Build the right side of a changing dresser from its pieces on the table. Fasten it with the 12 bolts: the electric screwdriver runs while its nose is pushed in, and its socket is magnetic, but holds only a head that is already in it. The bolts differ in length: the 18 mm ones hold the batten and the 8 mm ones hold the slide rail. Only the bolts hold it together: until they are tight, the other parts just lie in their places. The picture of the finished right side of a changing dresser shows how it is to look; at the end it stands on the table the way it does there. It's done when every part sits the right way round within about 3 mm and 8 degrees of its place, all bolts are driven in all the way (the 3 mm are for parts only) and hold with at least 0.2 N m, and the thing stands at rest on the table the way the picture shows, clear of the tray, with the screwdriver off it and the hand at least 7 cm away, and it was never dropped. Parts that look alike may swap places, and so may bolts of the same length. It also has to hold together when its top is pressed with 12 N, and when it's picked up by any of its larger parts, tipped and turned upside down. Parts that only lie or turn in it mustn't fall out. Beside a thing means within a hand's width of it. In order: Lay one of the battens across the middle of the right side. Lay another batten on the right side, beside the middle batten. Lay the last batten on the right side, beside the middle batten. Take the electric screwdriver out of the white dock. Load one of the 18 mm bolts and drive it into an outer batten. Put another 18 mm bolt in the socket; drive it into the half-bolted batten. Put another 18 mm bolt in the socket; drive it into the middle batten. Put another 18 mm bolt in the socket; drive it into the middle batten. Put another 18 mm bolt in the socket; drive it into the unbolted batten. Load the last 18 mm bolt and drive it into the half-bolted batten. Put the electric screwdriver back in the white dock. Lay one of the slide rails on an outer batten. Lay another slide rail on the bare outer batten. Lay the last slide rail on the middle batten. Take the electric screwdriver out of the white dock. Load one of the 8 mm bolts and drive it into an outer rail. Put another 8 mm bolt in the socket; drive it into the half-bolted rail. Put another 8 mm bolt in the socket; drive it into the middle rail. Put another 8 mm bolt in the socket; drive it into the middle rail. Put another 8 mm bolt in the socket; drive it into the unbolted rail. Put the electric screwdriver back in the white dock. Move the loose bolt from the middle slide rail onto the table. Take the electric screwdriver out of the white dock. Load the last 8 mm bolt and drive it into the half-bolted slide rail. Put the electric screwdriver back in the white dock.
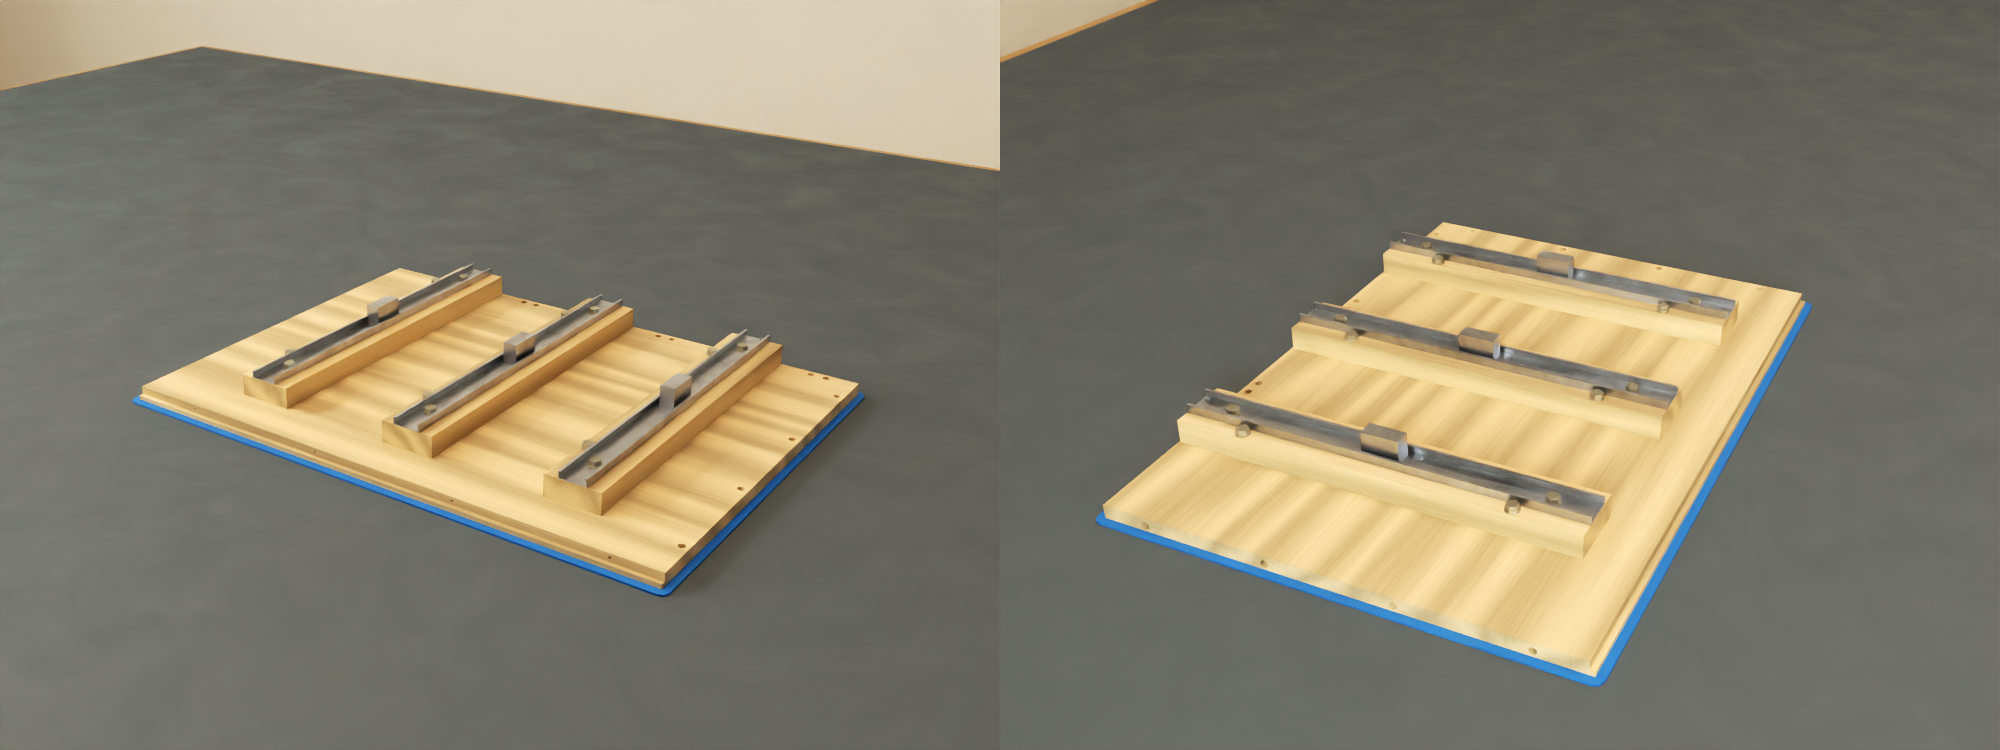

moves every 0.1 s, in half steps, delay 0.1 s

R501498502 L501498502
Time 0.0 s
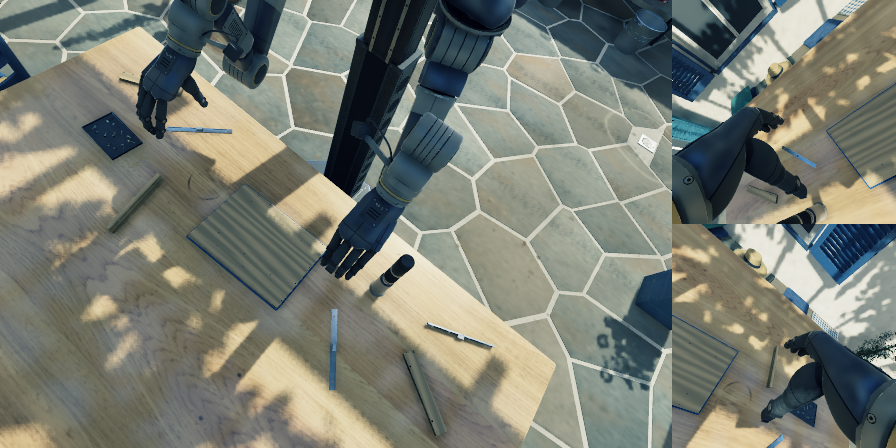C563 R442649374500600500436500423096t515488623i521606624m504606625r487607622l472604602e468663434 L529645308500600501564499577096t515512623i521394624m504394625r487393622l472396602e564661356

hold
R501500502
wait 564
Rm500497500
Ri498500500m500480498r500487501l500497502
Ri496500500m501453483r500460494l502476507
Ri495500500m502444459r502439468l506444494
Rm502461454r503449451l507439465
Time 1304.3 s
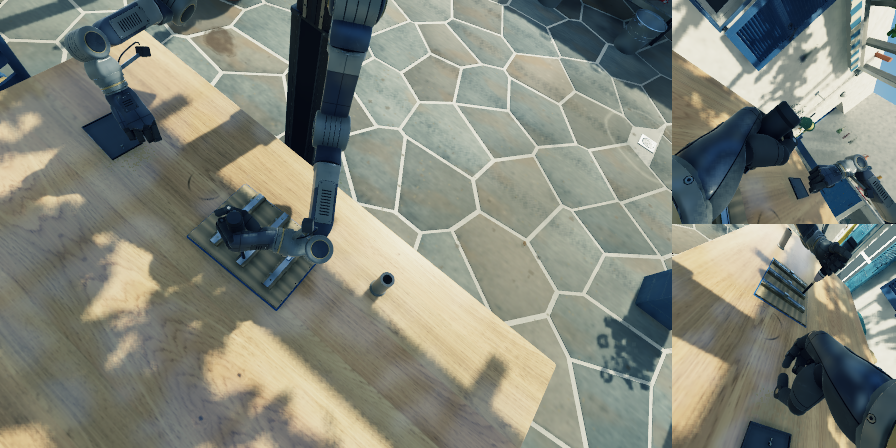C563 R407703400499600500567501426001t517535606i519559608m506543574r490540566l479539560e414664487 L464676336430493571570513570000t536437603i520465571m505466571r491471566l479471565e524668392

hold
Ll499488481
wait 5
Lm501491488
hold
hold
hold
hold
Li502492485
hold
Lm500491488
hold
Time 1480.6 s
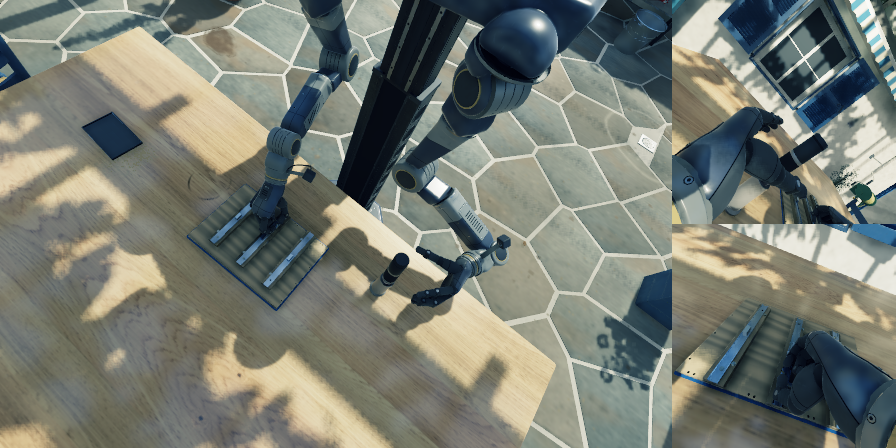C563 R495722348528593477437500423005t518533607i518561608m506543574r490540566l479539559e529665451 L579681307402493517516513598096t515512623i521394624m504394625r487393621l472396602e579671372

hold
hold
hold
hold
hold
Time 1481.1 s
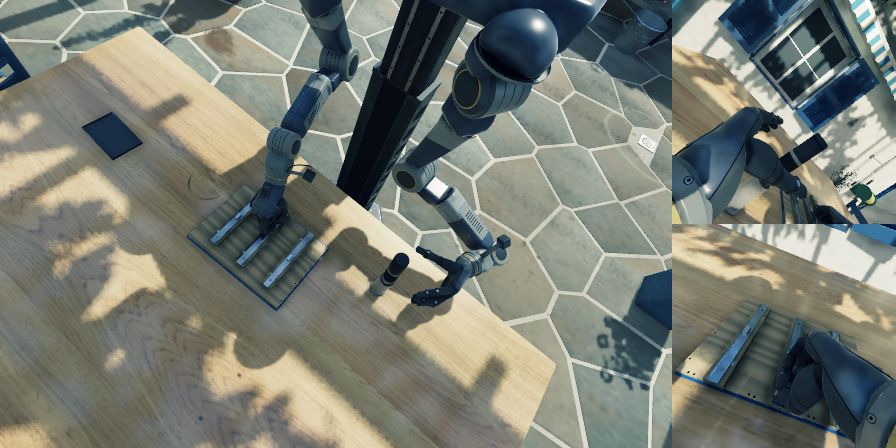C563 R495722348528593477437500423005t518533607i518561608m506543574r490540566l479539559e529665451 L579681307402493517516513598096t515512623i521394624m504394625r487393621l472396602e579671372

Rt500499500i499500500
Ri499500500
Ri499500500
Ri500500501
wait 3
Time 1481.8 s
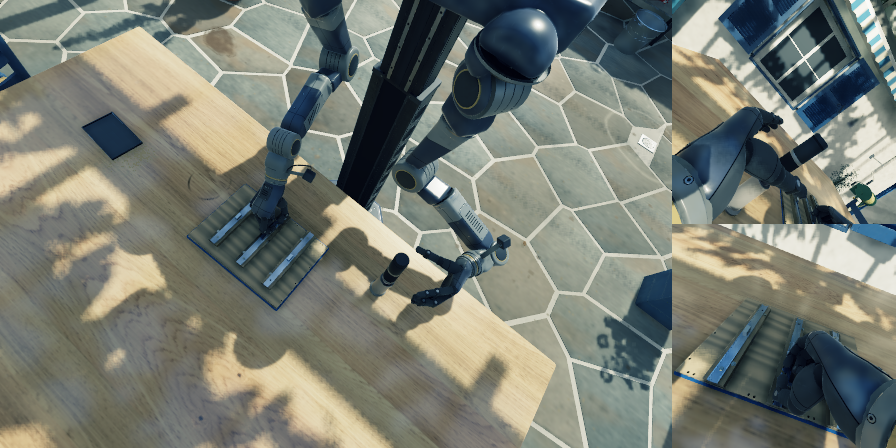C563 R495722348528593477437500423005t518532606i518561608m506543574r490540566l479539559e529665451 L579681307402493517516513598096t515512623i521394624m504394625r487393621l472396602e579671372

Rt499500501
Ri499501500
hold
hold
hold
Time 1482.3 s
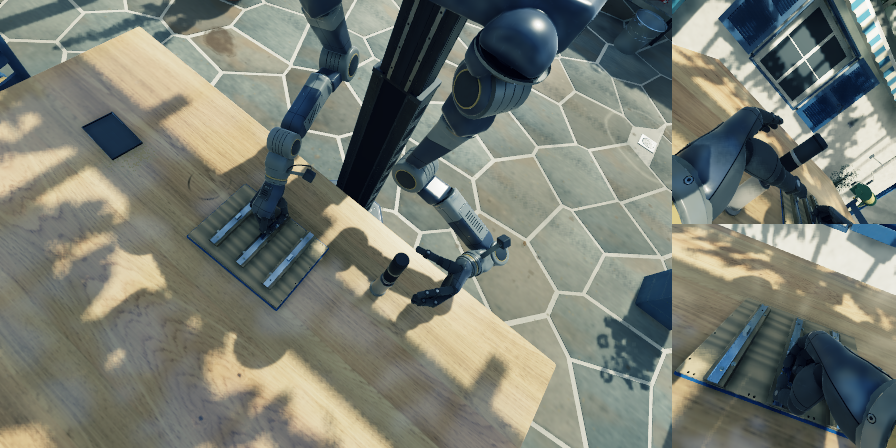C563 R495722348528593477437500423005t517533606i518561608m506543574r490540566l479539559e529664451 L579681307402493517516513598096t515512623i521394624m504394625r487393621l472396602e579671372

hold
hold
hold
Rt500499500
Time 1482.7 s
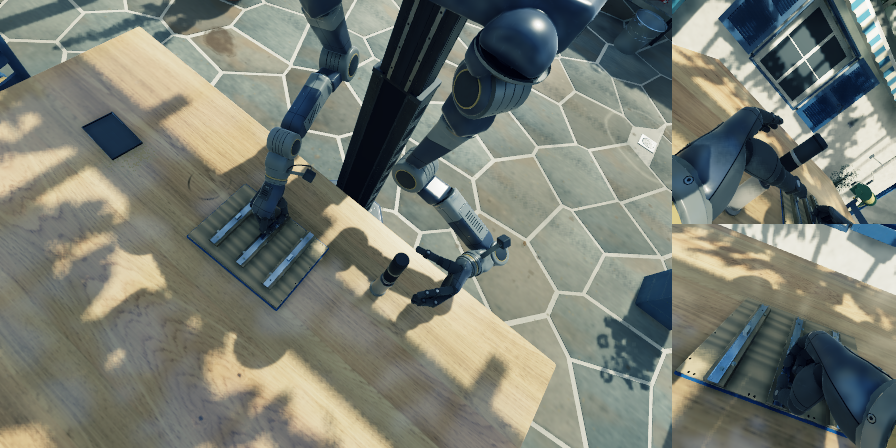C563 R495722348528593477437500423004t517533606i518562608m506543574r490540566l479539559e529665451 L579681307402493517516513598096t515512623i521394624m504394625r487393621l472396602e579671372

hold
Ri500499500
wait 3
Ri500500501
Rt500501500
hold
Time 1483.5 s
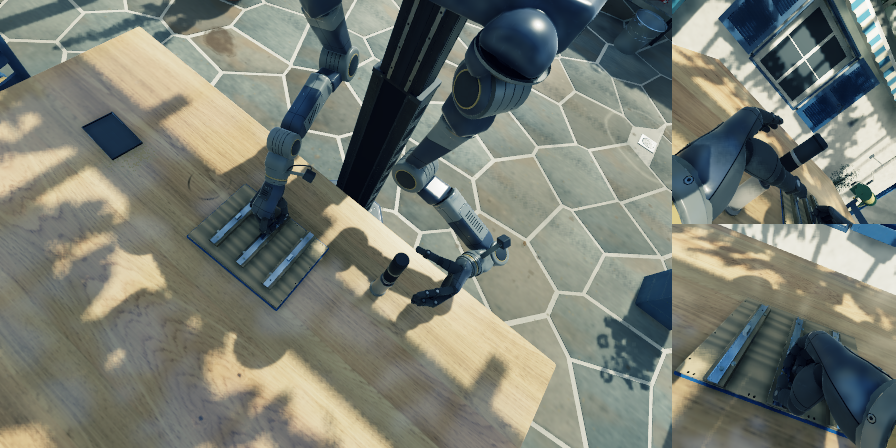C563 R495722348528593477437500423005t517532606i518561608m506543574r490540566l479539559e529665451 L579681307402493517516513598096t515512623i521394624m504394625r487393621l472396602e579671372

hold
hold
Rt500501500i500499501
Rt500504500i500495500
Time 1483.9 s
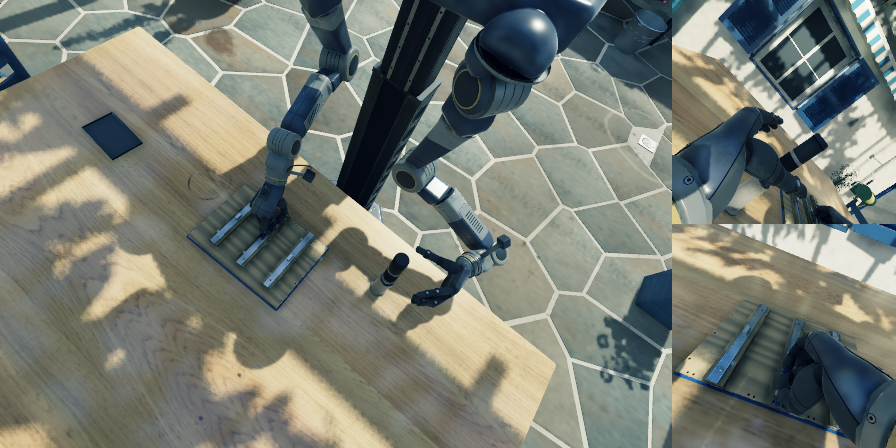C563 R495722348528593477437500423004t517533606i518561608m506543574r490540566l479539559e529665451 L579681307402493517516513598096t515512623i521394624m504394625r487393621l472396602e579671372

hold
Ri501495500
R501504504t500502500i500496500
Ri500496501
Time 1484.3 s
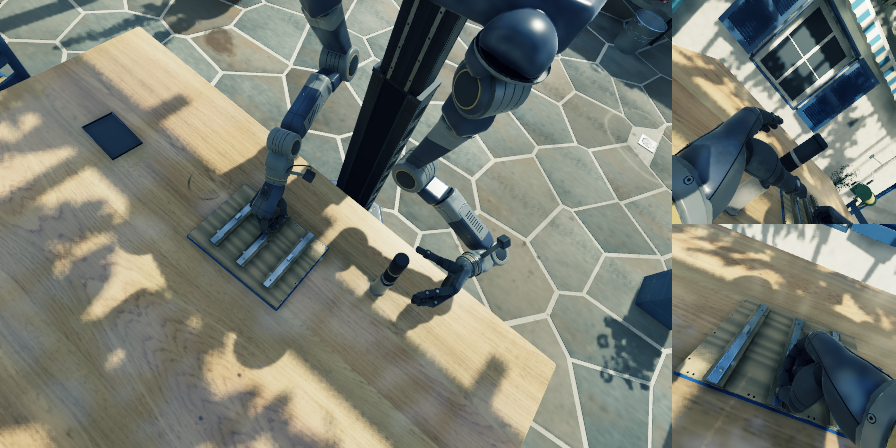C563 R495722348528593477437500423000t517537606i519556607m506543574r490540566l479539559e529665451 L579681307402493517516513598096t515512623i521394624m504394625r487393621l472396602e579671372

Rt500502501i500496501
Rt500502501
Rt500504500
Rt500501499i500499499
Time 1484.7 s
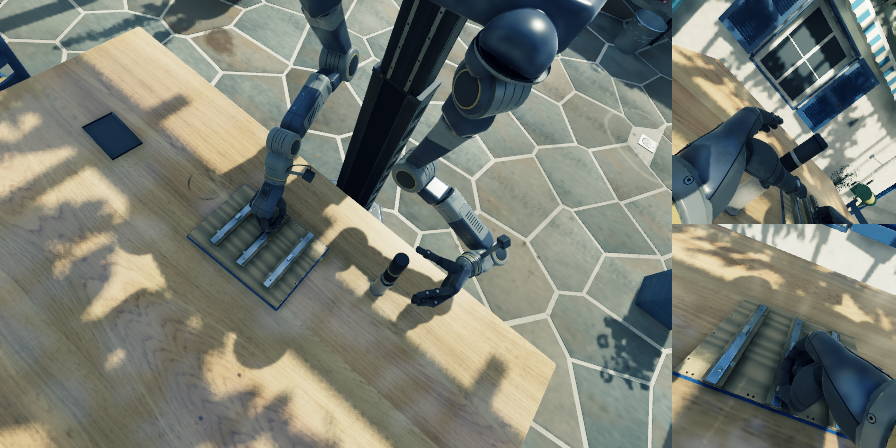C563 R494722348528593477437499423000t518538607i519552608m506543574r490540566l479539559e529665451 L579681307402493517516513598096t515512623i521394624m504394625r487393621l472396602e579671372

Rt501502498i501497498m500500498r500501498l500500498
Rm500500497r500500497
R503504503i501496498m500500497l501500497
Rt500503499m500500497r500500497
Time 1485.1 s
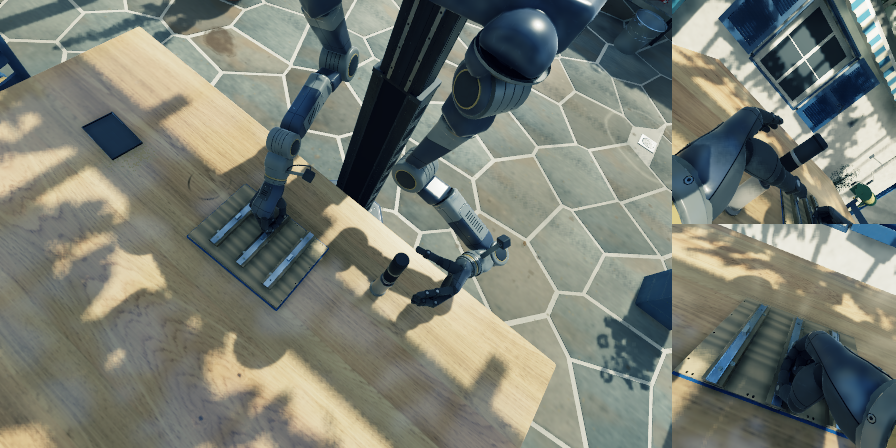C563 R494722348528593477437500423000t518539606i520552607m507543572r490540564l479539558e529665451 L579681307402493517516513598096t515512623i521394624m504394625r487393621l472396602e579671372

Rm500500497r500500497l501501498
R503500503m500500497l500500498
R503494503m500500497r500500497l500500498
R503488503m500500497r500501498l500500498
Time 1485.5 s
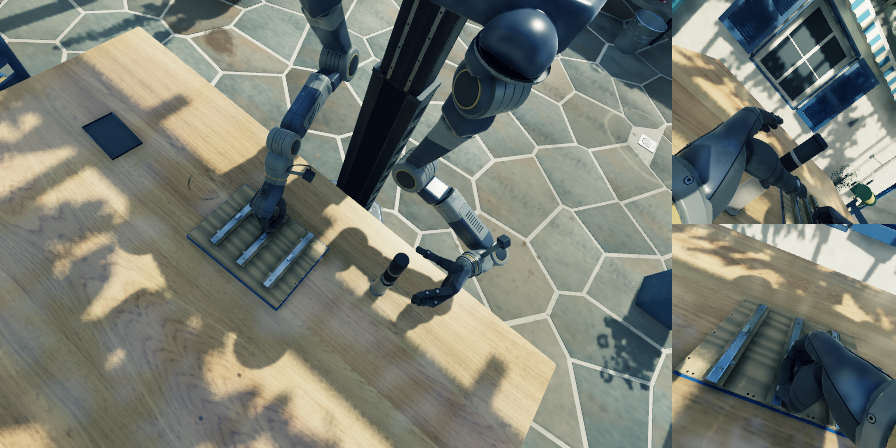C563 R495722348528593477437500423000t518539606i520552608m507543568r490540561l479540555e529664451 L579681307402493517516513598096t515512623i521394624m504394625r487393621l472396602e579671372

R501482502m500501498
R498478501r499501499l500501499
R498478501r499501499
hold
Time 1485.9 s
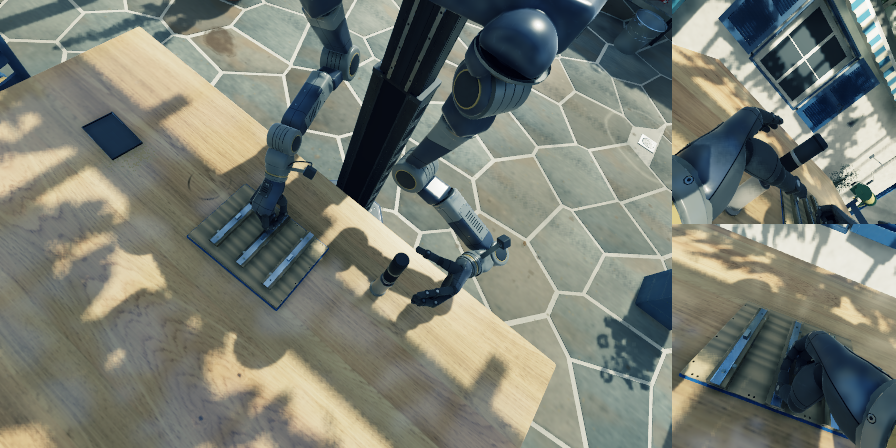C563 R495718348528593477437500423000t518539606i520552608m507544566r490541559l479540553e530664452 L579681307402493517516513598096t515512623i521394624m504394625r487393621l472396602e579671372

R501496502
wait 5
R499498503500502500500
R491490505500508500500
R479480512504518501500
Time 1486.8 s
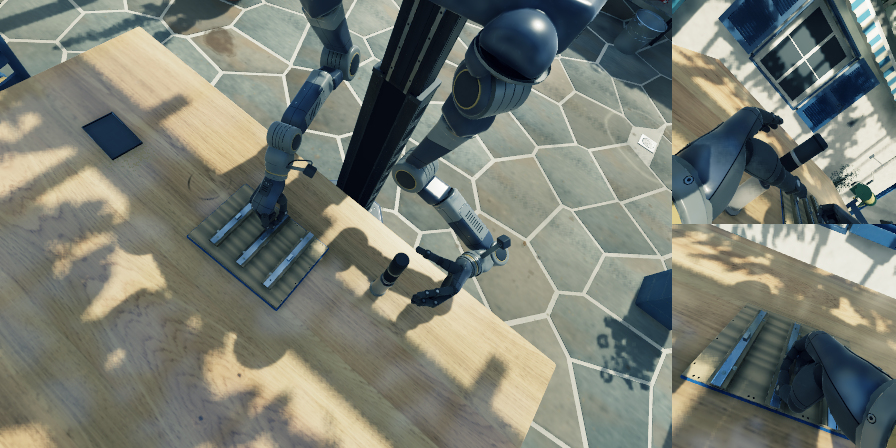C563 R495717349528593477436500423000t518539606i520552608m507544566r490542558l478541553e530664452 L579681307402493517516513598096t515512623i521394624m504394625r487393621l472396602e579671372

R459470521508534499500e532490482
R441464530511548500500
R424466536513560502500e513498476
R414474539515566501500
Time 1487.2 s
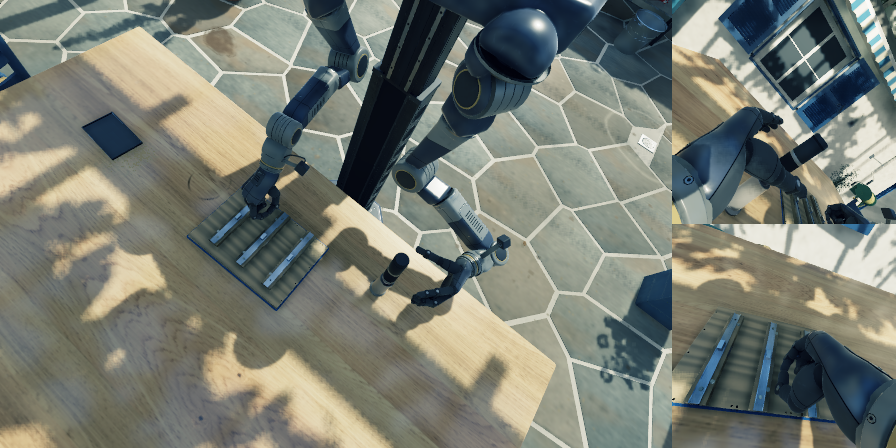C563 R486711353522595476419504441000t518539606i520552608m507544566r490542558l478541553e536662448 L579681307402493517516513598096t515512623i521394624m504394625r487393621l472396602e579671372

R409484542515566501500
R407494542515566499500
R407500542515566499500
R412504538513562502500
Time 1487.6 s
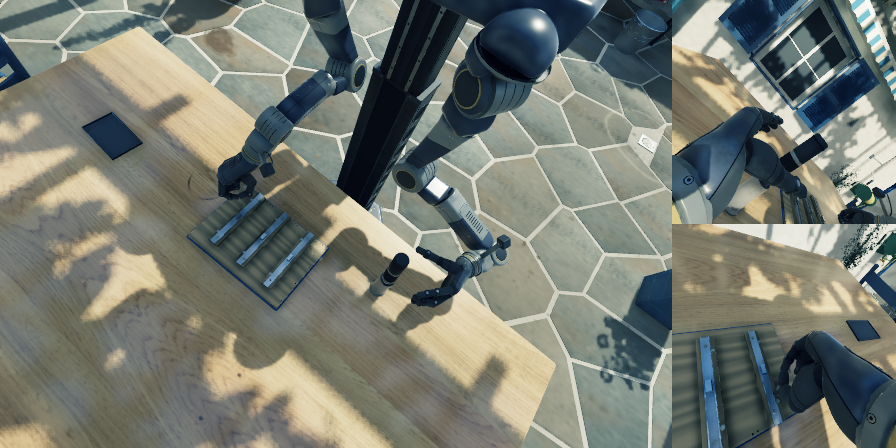C563 R466707361510597479401508488000t518539606i520552608m507544566r490542558l478541553e532665440 L579682307402493517516513598096t515512623i521394624m504394625r487393621l472396602e579671372

R423508534511554502500
R435512532511546500500
R436520534512548498500e325508521
R426528537515556499500
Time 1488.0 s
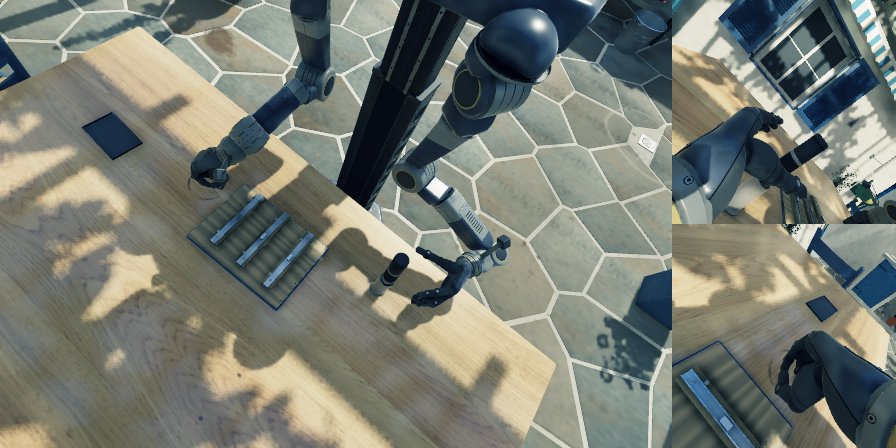C563 R448709369502599485405506531000t518539606i520552608m507544566r490542558l478541553e509671438 L579682307402493517516513598096t515512623i521394624m504394625r487393621l472396602e579671372

R422532532513560500500
R431542527511554500500
R450548520508540499500
R472546512504524501500
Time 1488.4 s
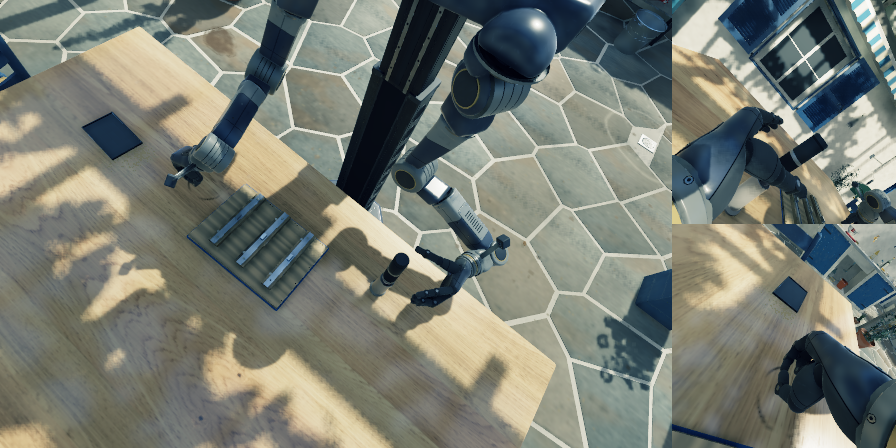C563 R431717377497600495427501568000t518539606i520552608m507544566r490542558l478541553e479668435 L579681307402493517516513598096t515512623i521394624m504394625r487393621l472396602e579671372

R488540507503512501500
R495528504500504500500
R501518502
R503512501
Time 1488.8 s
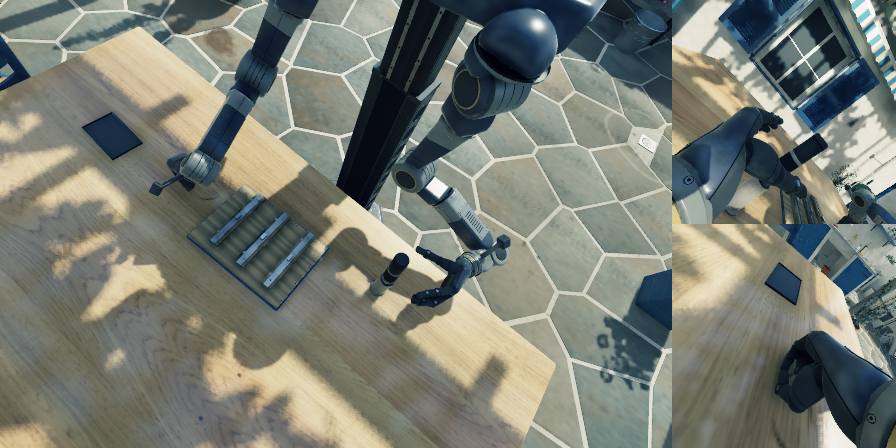C563 R427726379497600498436499577000t518539606i520552608m507544566r490542558l478541553e475666431 L579681307402493517516513598096t515512623i521394624m504394625r487393621l472396602e579671372

hold
hold
hold
hold
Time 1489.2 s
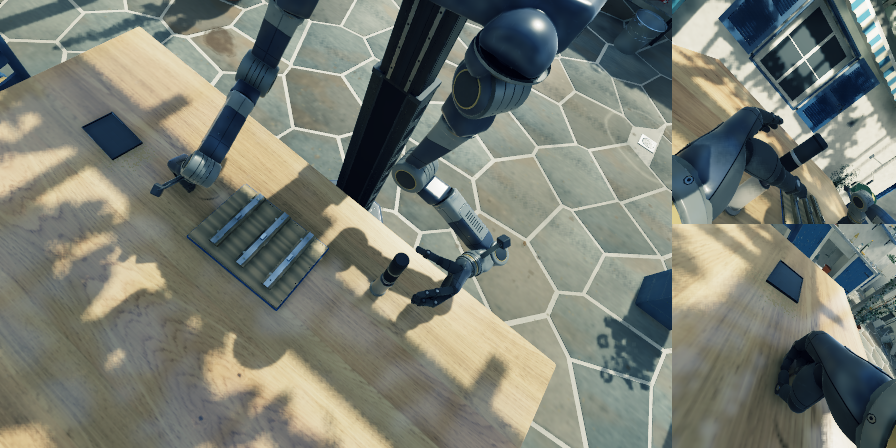C563 R427727379497600498436500576000t518539606i520552608m507544566r490542558l478541553e475666431 L579681307402493517516513598096t515512623i521394624m504394625r487393621l472396602e579671372

hold
hold
hold
hold
hold
hold
hold
hold
hold
hold
hold
hold
Rt500502499
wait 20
Ri500496498
hold
hold
hold
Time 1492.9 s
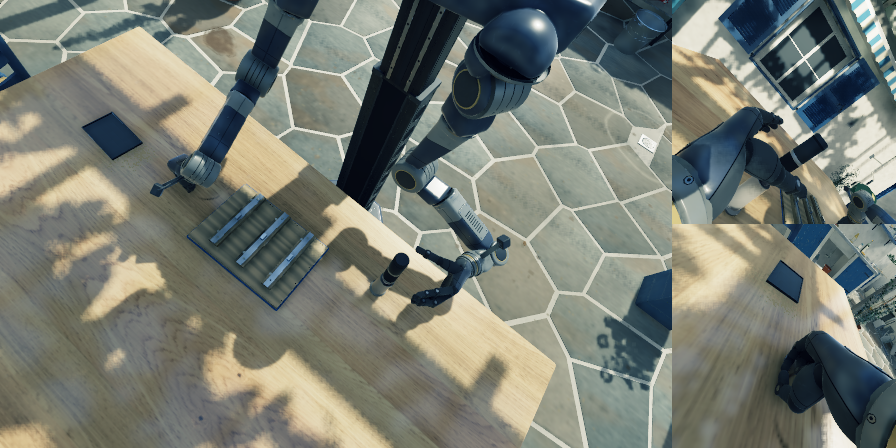C563 R427727379497600498436500576000t518539606i519551608m507544566r490542558l478541553e475666431 L579681307402493517516513598096t515512623i521394624m504394625r487393621l472396602e579671372

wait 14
Rt500502499i500497498 L501496502
Rt500501500i500499500 L501486502499500498500
Rt500499500i500501500 L503474501499500496500
Rt500497500i500503500 L509466501500500494500
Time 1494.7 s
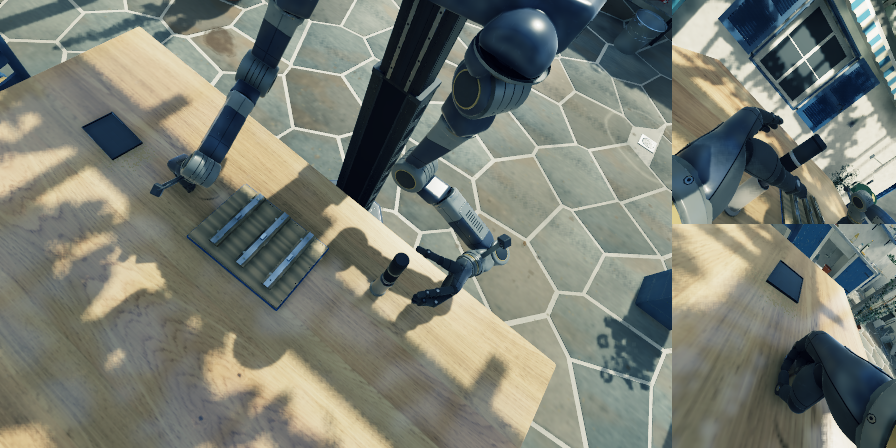C563 R427727379497600498436500576000t518539606i519551608m507544566r490542558l478541553e475666431 L579680307402493517516513598096t515512623i521394624m504394625r487393621l472396602e578671372

Rt500499500i500501500 L510468498500500489500
R501502502t500498500i500502501 L506494498498502490500
Rt500496500i499505501 L500522500498502490500
R500500500t500495500i499506501 L494530502499500492500
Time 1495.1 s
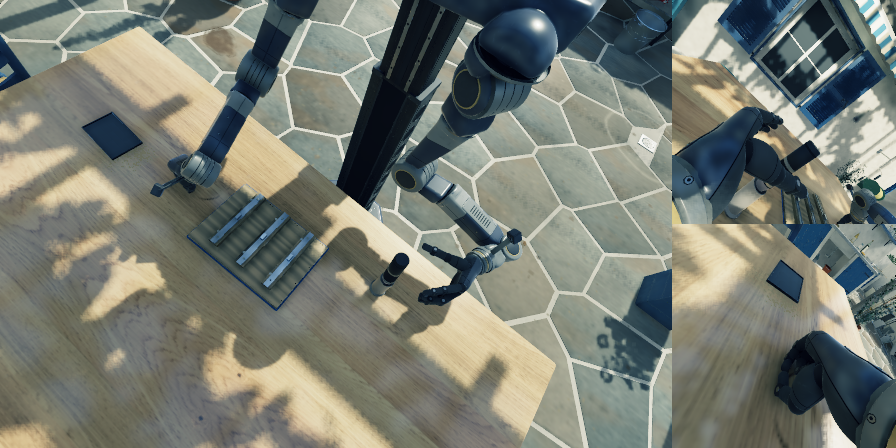C563 R427728379497600498435500576000t518537606i519552607m507544566r490542558l478541553e475666431 L581676307402500518518512598096t515512623i521394624m504394625r487393621l472396602e579671372

R501496502i498506501 L492524501
R501486502t500500501i499505501 L494514502
R501474502t500502500m500500502r500500502l500500502
R501462502t500502500i500501500m500499505r500498503l501498503e491496505
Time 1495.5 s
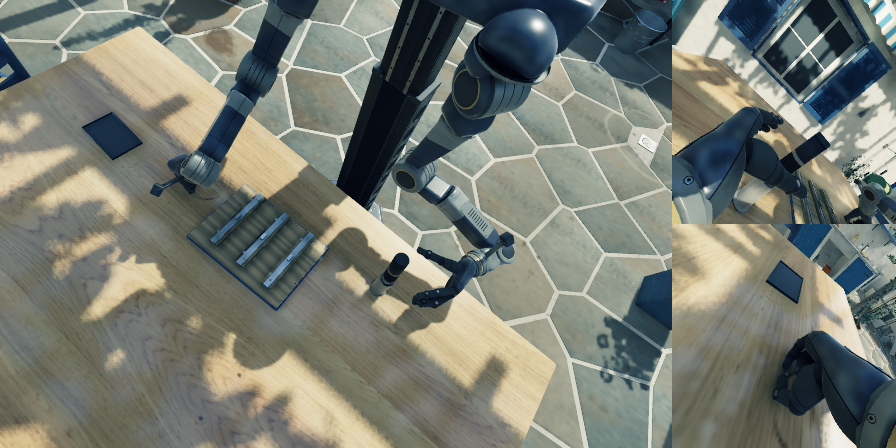C563 R427726379497600498435500576004t518533606i518559608m507544566r490542558l478541553e475666431 L579681307402504518518512598096t515512623i521394624m504394625r487393621l472396602e579671372

R501458502t500501500m500500506r501497504l501498503
R501464502m500500502r500498503l501498503
R501474502m500500502r500500502l500500502
R501486502m500500502r500500502l500500502
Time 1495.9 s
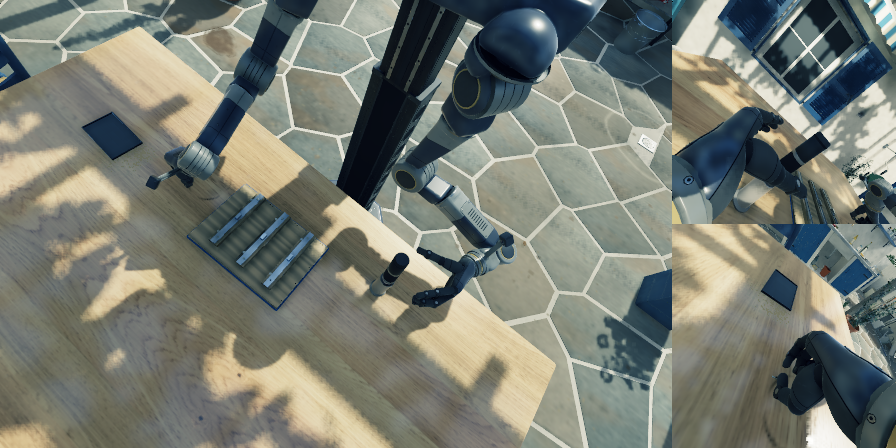C563 R427718379497600498435500576002t518535606i518560608m507544571r490539562l479538556e474666432 L579681307402504518518512598096t515512623i521394624m504394625r487393621l472396602e579671372

Rm500499503r500500502
Rm500500502r500500502l500500502
Rm500500502
Rr500501501
Rr500501501
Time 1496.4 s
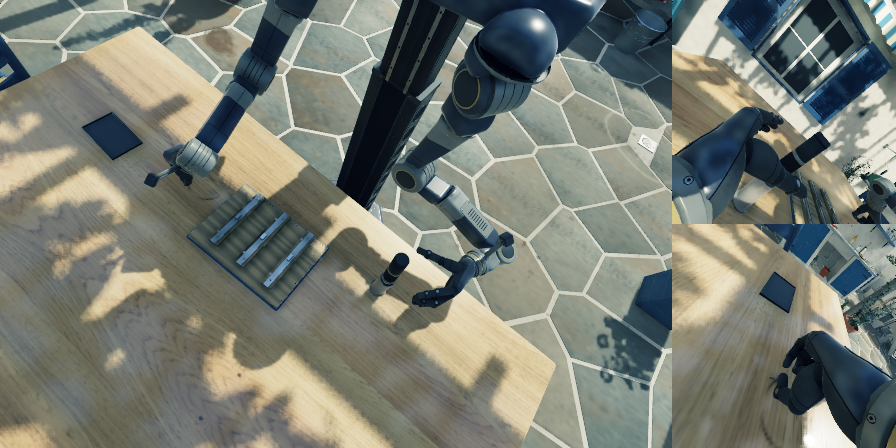C563 R427717379497600498435500576002t518535606i518560608m507543574r490540566l479539559e474666432 L579681307402504518518512598096t515512623i521394624m504394625r487393621l472396602e579671372

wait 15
L497500503
L491500503
L481500505
L465500508
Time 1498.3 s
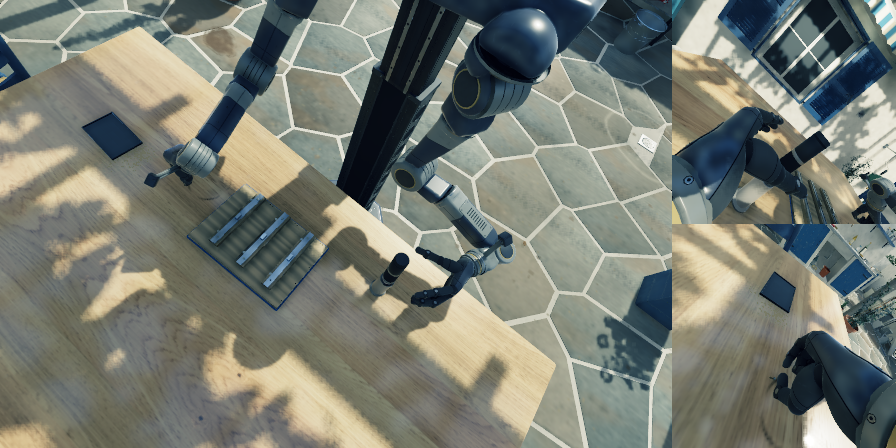C563 R427717379497600498435500576002t518535606i518560608m507543574r490540566l479539559e474666432 L578681307402504518518512598096t515512623i521394624m504394625r487393621l472396602e578671373

L453502511
L445502513
L443502514
L445502513
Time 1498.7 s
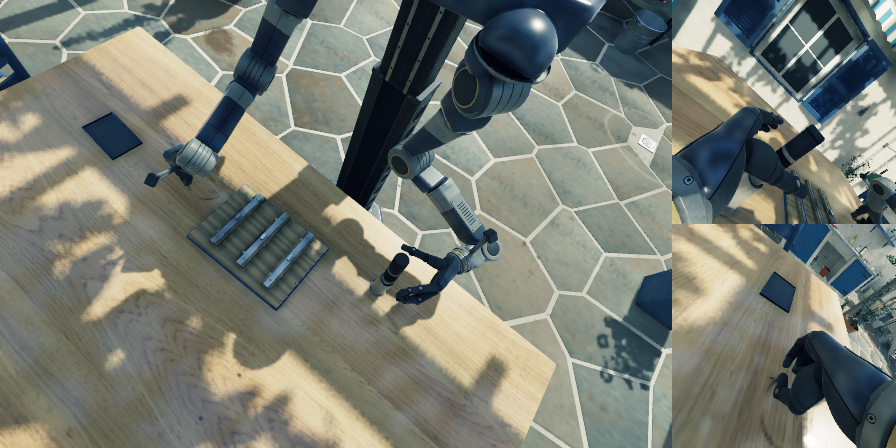C563 R427717379497600498435500576002t518535606i518560608m507543574r490540566l479539559e474666432 L568682309402504518519512598096t515512623i521394624m504394625r487393621l472396602e576669382

L448502510e490490536
L454502508
L460502508
L469502509
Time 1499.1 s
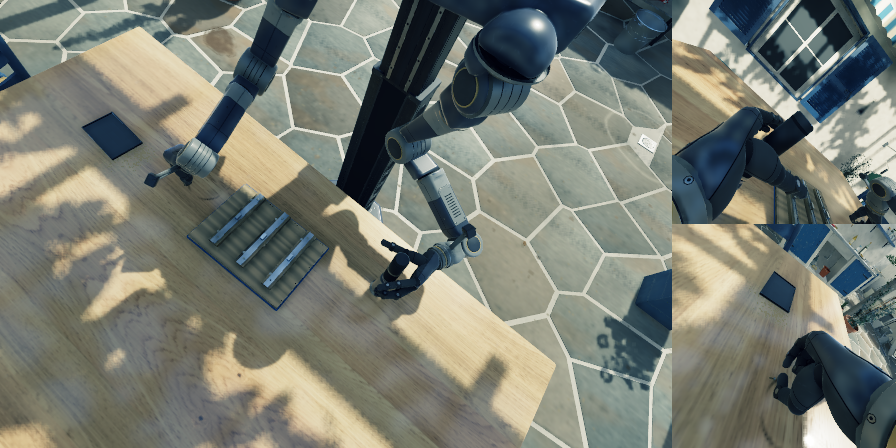C563 R427717379497600498435500576002t518535606i518560608m507543574r490540566l479539559e474666432 L557682311402504518518512598096t515512623i521394624m504394625r487393621l472396602e574667391

R501498502 L479500506
L488500502
L494500502
hold
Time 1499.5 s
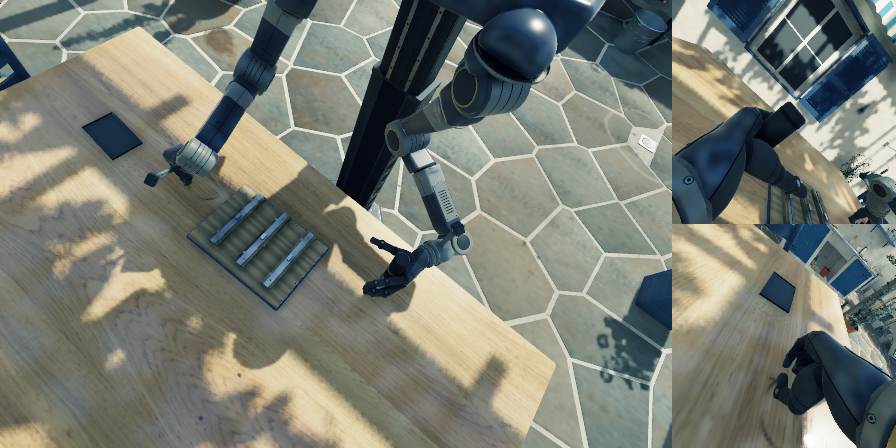C563 R427717379497600498435500576002t518535606i518560608m507543574r490540566l479539559e474666432 L551683312402504518519512598096t515512623i521394624m504394625r487393621l472396602e574666394

L501500502
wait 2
Li500501500
Lt502494502i500514503m500504500r500501500
Lt509471504i500547496m500528497r500516502l500505503
Lt515446496i500564469m501561471r501555488l502532507
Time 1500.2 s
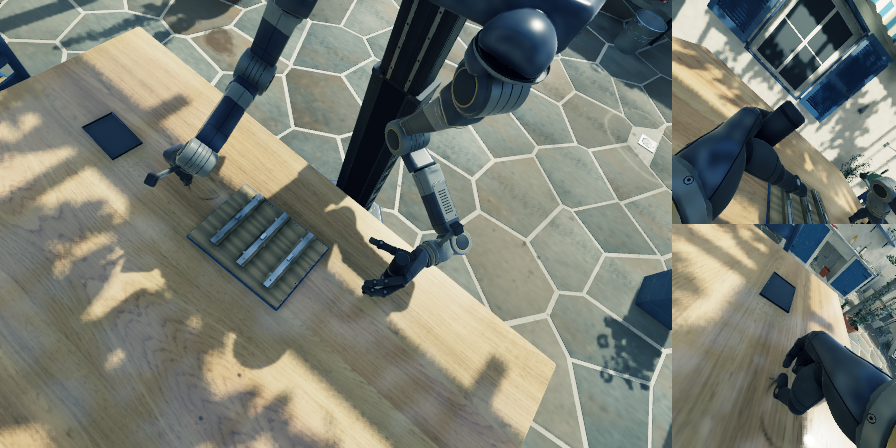C563 R427717379497600498435500576002t518535606i518560608m507543574r490540566l479539559e474666432 L551683312402504518518512598094t516509624i521403626m504397625r487394621l472396602e574666394

Lt513438484i500547443m501558449r503568458l506562490
Lt509452477i500517446m501533447r503549442l507561457
Lt506476484m500508467r502516451l510530446
Lt504488490i500496486m500501485l501505463
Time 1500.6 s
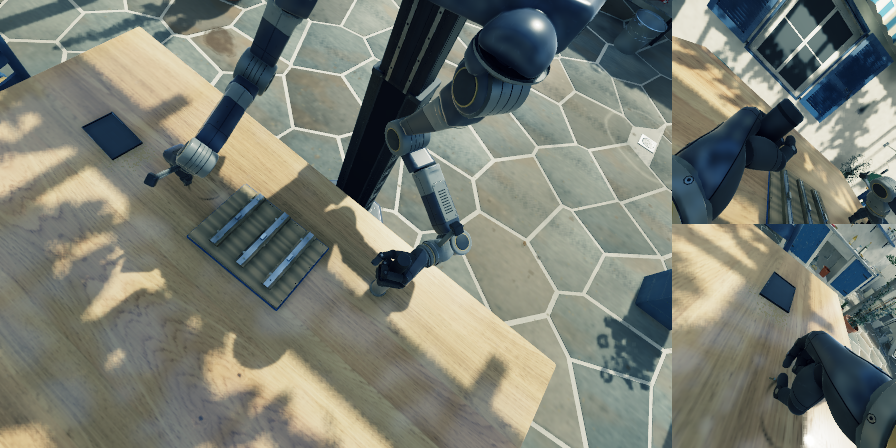C563 R427717379497600498435500576002t518535606i518560608m507543574r490540566l479539559e474666432 L550683312402504518519512598000t532444610i521462576m505460577r490465575l481463580e574666394

Lt502492493i500494489m500499487r500497485l498496478
Lt501495494i500493488m500497487r500495486l498494479
Lt500493494i500492487m500497486r500494485l497493478
Li501491486m500496485r499492485l497492480
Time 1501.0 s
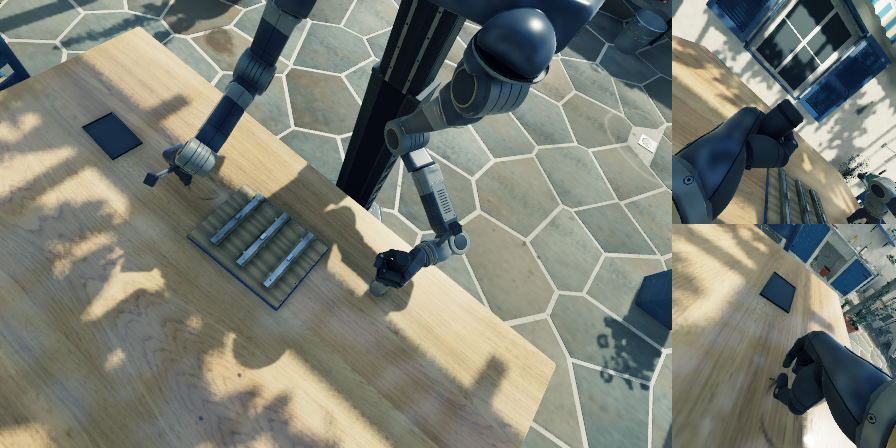C563 R427717379497600498435500576002t518535606i518560608m507543574r490540566l479539559e474666432 L550683312402503518519512598000t535439604i520463573m505462575r490467571l479467570e574665395

Li501490486m501495484r499492483l498491480
Lt500494496i501489485m501494485r499491484l498491479
Lt499493496m501493484r499490481
Lm500493483r499490482l498491479
Lt499492495r500490481l498491478
Li501490484m500493482
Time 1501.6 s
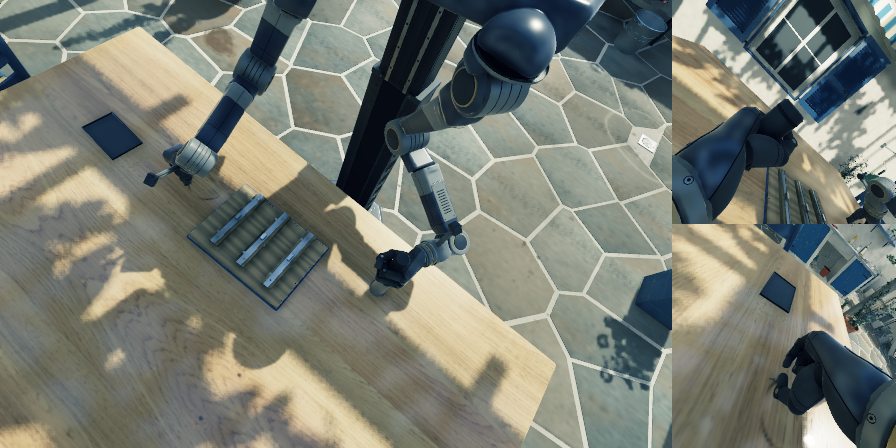C563 R427717379497600498435500576002t518535606i518560608m507543574r490540566l479539559e474666432 L550683312402502519519512598000t535438603i520464573m506462574r490468570l479468569e574666394

Lt499491495l499493478
Lt499491495r499490481l499493477
Li501490484m500493481l500492477
Lt499490494r499490480l500492477
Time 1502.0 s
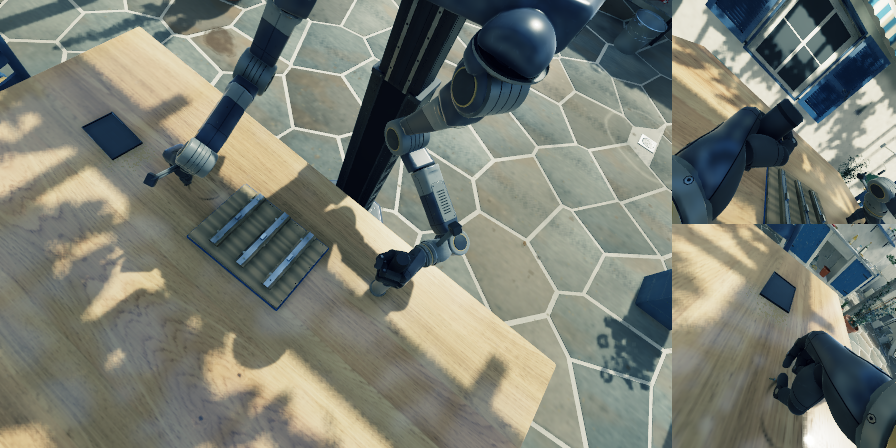C563 R427717379497600498435500576002t518535606i518560608m507543574r490540566l479539559e474666432 L550683312402502519519512597000t535437603i520464572m505463574r491468570l479469569e574666394

Lt499490493m501493480
Lt498489493i501490484l499492477
Lr500489480
Lt498489493i501490483m500493479r500489479l499492477
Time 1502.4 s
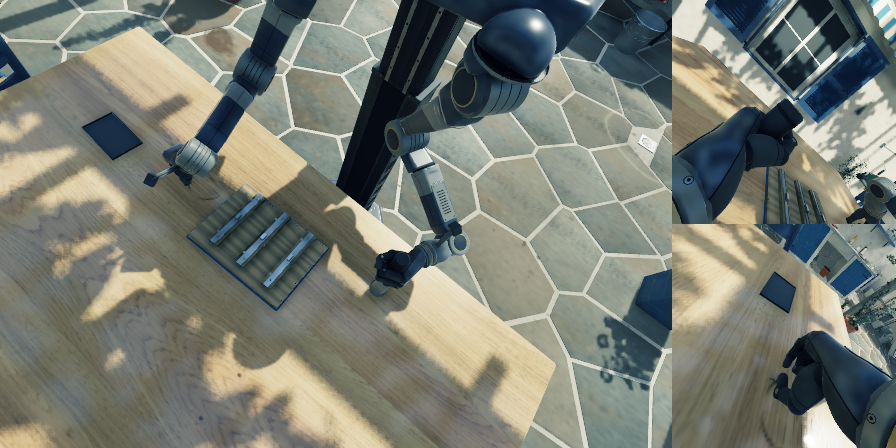C563 R427717379497600498435500576002t518535606i518560608m507543574r490540566l479539559e474666432 L550682312402502519519512597000t535437603i520464572m505463573r491469569l479469568e574666394

Lt498489492
Lt498488492r499489479
Lm500493478r499489479
Lt498488492
Lt498488491
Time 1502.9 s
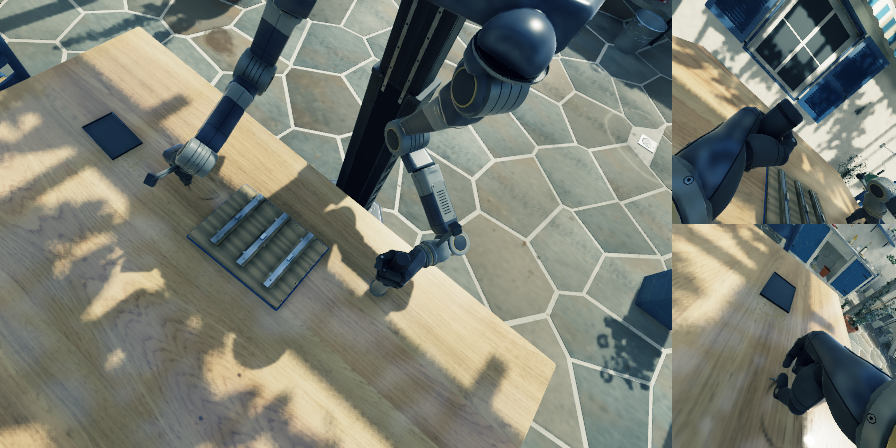C563 R427717379497600498435500576002t518535606i518560608m507543574r490540566l479539559e474666432 L550682312402502519519512597000t535436603i520464572m505464573r491469569l479469568e574666394

Lt498487491r499489479
Lm501493478
L511502500502498495500t498487491r499489478
Li501490483
hold
hold
Ll500492477
Li501490482m500493478r500489478
hold
hold
Lt497487491
hold
Lr499489478
hold
hold
Ll499492477
Lt497488491
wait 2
Lt498488492
hold
